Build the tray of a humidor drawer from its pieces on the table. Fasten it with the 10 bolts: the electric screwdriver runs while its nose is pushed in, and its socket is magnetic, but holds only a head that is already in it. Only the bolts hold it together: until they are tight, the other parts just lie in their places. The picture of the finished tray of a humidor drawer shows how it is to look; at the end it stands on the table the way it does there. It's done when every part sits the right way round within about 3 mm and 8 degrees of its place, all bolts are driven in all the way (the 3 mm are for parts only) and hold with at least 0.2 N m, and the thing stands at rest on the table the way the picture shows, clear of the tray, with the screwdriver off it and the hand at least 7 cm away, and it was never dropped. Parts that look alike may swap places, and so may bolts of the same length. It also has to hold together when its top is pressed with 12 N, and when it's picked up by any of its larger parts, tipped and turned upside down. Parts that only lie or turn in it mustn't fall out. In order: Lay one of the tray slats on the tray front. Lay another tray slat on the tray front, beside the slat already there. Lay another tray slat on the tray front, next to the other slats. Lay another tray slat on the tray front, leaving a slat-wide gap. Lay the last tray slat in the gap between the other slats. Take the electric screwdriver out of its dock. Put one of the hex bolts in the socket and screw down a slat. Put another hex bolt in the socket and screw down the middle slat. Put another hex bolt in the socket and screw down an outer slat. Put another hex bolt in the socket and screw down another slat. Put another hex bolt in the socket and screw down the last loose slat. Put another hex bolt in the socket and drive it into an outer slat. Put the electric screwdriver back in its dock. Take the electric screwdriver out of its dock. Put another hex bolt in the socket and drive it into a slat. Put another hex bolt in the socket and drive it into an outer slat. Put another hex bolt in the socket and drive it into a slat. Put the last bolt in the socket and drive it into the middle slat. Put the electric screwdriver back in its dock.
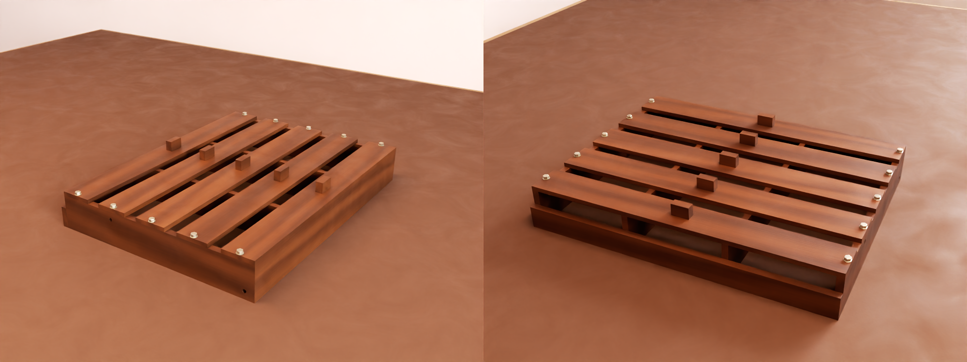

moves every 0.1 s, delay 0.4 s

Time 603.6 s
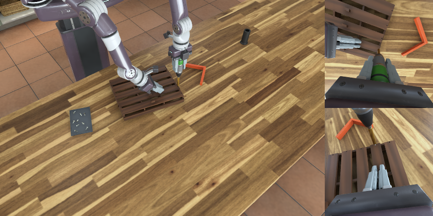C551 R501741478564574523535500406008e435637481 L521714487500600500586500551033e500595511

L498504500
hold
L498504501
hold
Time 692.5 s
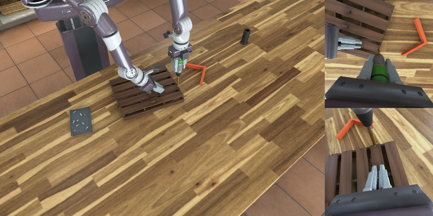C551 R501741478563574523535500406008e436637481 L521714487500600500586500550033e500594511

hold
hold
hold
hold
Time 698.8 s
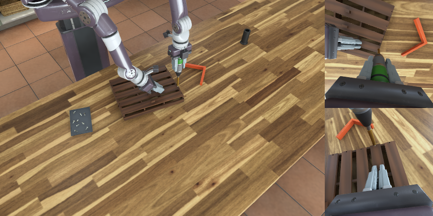C551 R501741478564573524535500406008e435637481 L520714488500600499586500551033e500594511

L500499498
L500499498
hold
L499500500
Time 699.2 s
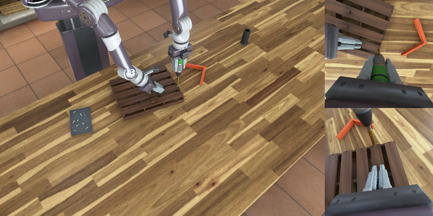C551 R501741478564573524535500406008e435637481 L521714487500600500586500551033e500594511

hold
L498500501
hold
L498501501
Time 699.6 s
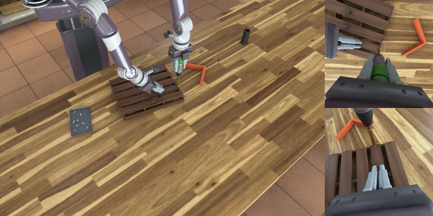C551 R501741478564573524535500406008e435637481 L521714487499600501586500551033e500595511

L499502501
L499503501
L498503501
L498503501
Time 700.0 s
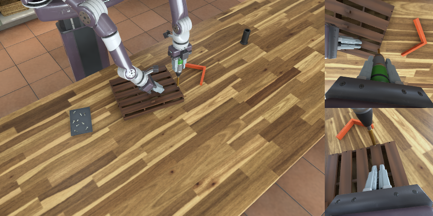C551 R501741478564573524535500406008e435637481 L521714487500600500586499551033e499594511

L499503501
L499503501
hold
hold
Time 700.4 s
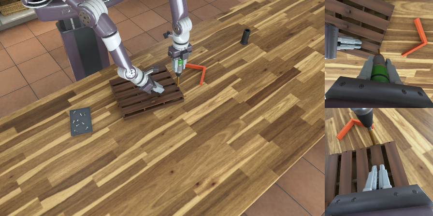C551 R501741478564573524535500406008e435637481 L521714487500600500586500551033e500595511

L498503501
R499499500500500500500 L499500500500500500500
L499499501
hold
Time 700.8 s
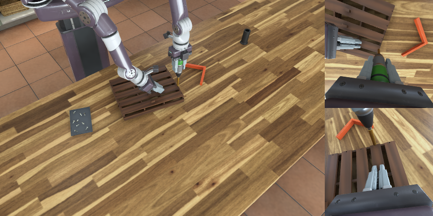C551 R501741478564573524535499406008e435637481 L521714487500600500586500551033e500595511

L499501501501500500500
hold
hold
L498501501
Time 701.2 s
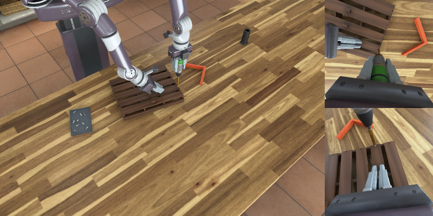C551 R501741478564573524535500406008e435637481 L521714487500600500586500551034e500594511

hold
hold
hold
L499501502
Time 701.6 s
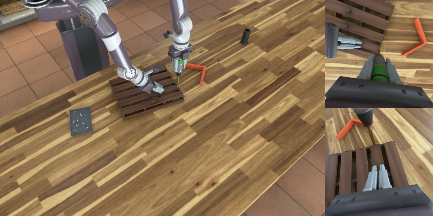C551 R501741478564573524535500406008e435637481 L521714487500600501586500551034e500594511

L498503502
L498505501
L498505501
hold
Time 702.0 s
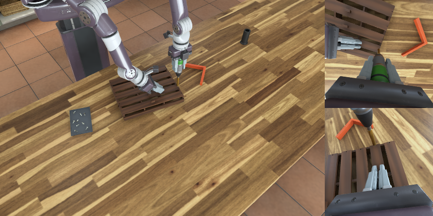C551 R501741478564573524535500406008e435637481 L521714487500600500586500551034e500595511

L499503501
L499500500500500500500
L500497500
hold
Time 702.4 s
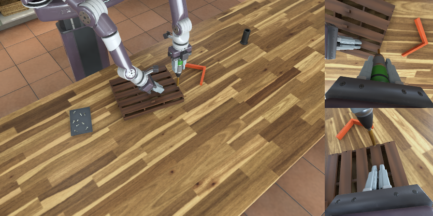C551 R501741478564573524535499406008e435637481 L520715487500600500586500551034e500595511

L499500501
hold
hold
hold
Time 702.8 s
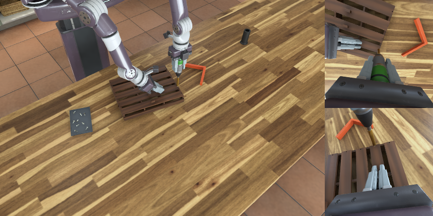C551 R501741478564573524535500406008e435637481 L521714487499600500586500551034e500595511

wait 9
R498500501 L499500501501500500500
R498503502500500501500 L499499502
R498504502 L499499502
hold
hold
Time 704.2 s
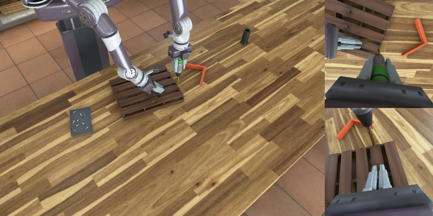C551 R501741478564573524535500406008e435637481 L521714487500600500586500551034e500595511

hold
hold
hold
hold
hold
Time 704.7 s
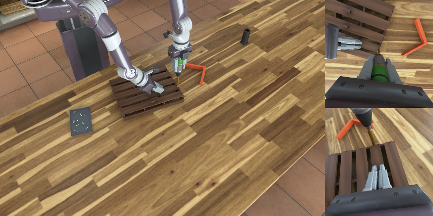C551 R501741478563574524535500406008e436637481 L521714487500600500586500551034e500594511

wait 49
L498500502
L498500503
L498500504
hold
hold
hold
L499500501
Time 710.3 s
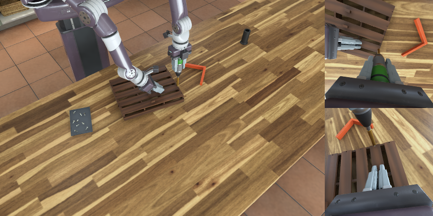C551 R501741478564574524535500406008e436637481 L520714487500600499586500551034e500594511

L500501500
L500501499
L500501498
L500501498
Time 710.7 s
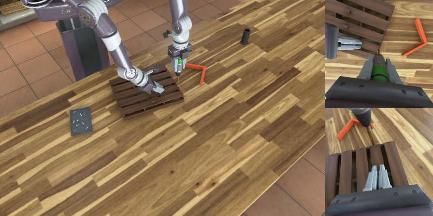C551 R501741478563574524535500406008e436637481 L520714487500600499586500551034e500594511

hold
L500501499
hold
L499500500
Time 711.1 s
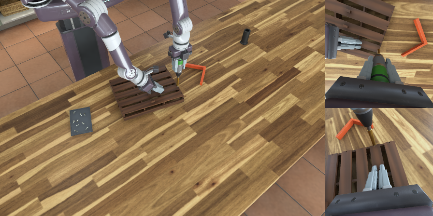C551 R501741478564574524535500406008e436637481 L521714487499600501586500551034e500595511

L499500501
L499501502
L500501502
hold
L499502501
L499503501
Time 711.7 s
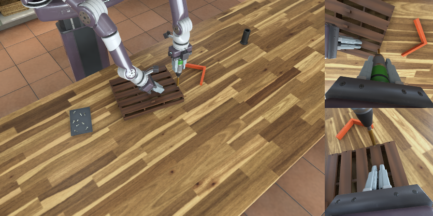C551 R501741478564574524535500406008e435637481 L521714487500600501586500551034e500595511

hold
L499503501
hold
hold
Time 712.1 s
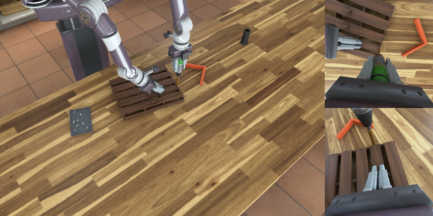C551 R501741478564574524535500406008e435637481 L521714487499600500586500551034e500595511

hold
hold
hold
hold
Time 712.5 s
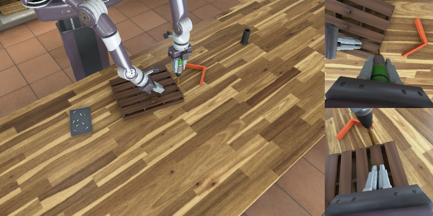C551 R501741478564574524535500406008e435637481 L520715487499600501586500551033e500595511

hold
L499503501
hold
hold
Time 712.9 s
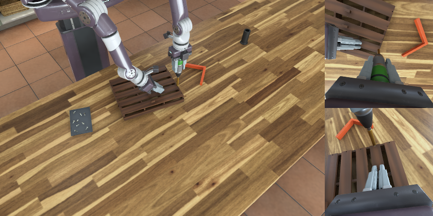C551 R501741478564574524535500406008e435637481 L520715487499600501586500551033e500595511

hold
hold
hold
hold
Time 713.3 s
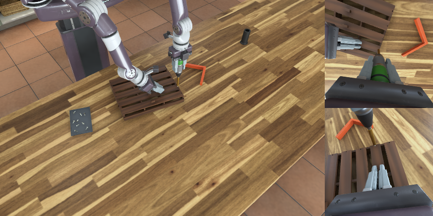C551 R501741478564574523535499406008e435638481 L521714487500600500586500551033e500595511

hold
hold
hold
hold
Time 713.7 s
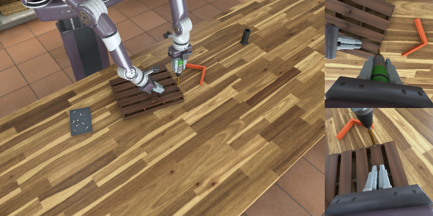C551 R501741478564573523535500406008e435638481 L521714487500600500586500551033e500595511

hold
hold
L499504502
hold
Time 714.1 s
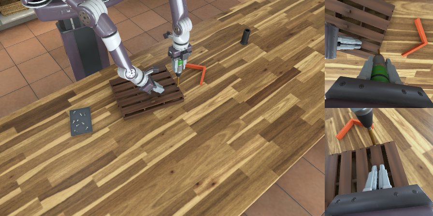C551 R501741478564574523535500406008e435638481 L521714487500600500586500551033e500595511

L499504501
R500499500500500500500 L500499500500500500500
L499499501
hold
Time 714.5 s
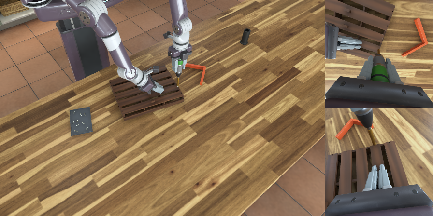C551 R501741478564574523535500406008e435638481 L521714487500600500586500551033e500595511

hold
hold
hold
hold
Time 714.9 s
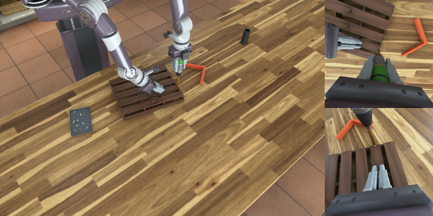C551 R501741478564573524535500406008e435637481 L521714487500600500586500551033e500595511

hold
hold
hold
hold
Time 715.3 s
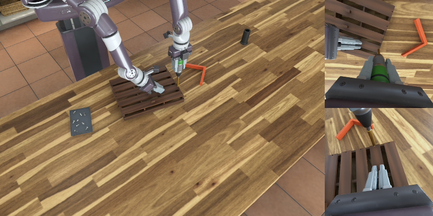C551 R501741478564574523535500406008e436637481 L521714487500600500586500551033e500595511

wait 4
R498500501 L499499500501500500500
R497502502500500501500 L499498500
R496504502 L499498500
hold
hold
hold
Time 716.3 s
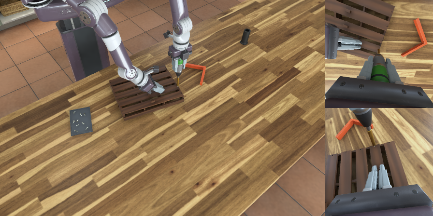C551 R501741478564574523535500406008e436637481 L521714487499600501586500551033e500595511

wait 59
L498498501
L498498502
L498498503
L498498504
hold
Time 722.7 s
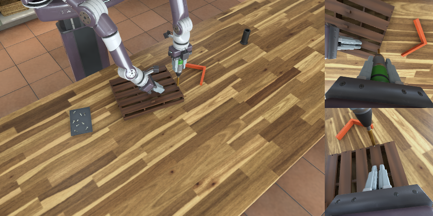C551 R501741478564574523535500406008e435637481 L521714487499600501586500551033e500595511

hold
hold
L498499500
L499499499
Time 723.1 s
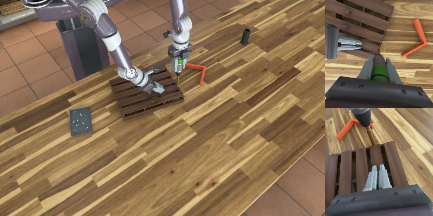C551 R501741478564573524535500406008e435637481 L520714488500600500586500551033e500594511

L500499499
L500498498
L500498498
L500498498
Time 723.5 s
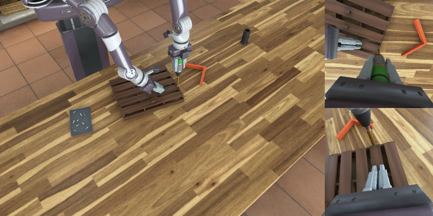C551 R501741478564574524535500406008e435637481 L520714488500600500586500551033e500594511

hold
hold
L499498501
L499498502499500499500
